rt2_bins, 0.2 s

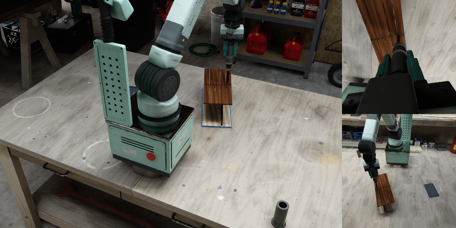R 486 -126 290, 0 0 -100, 38 -93 0, 31. Camera -927 -554 1003, 72 37 -58, 45 -89 -1

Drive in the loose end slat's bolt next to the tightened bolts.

0 129 129 128 128 128 128 198
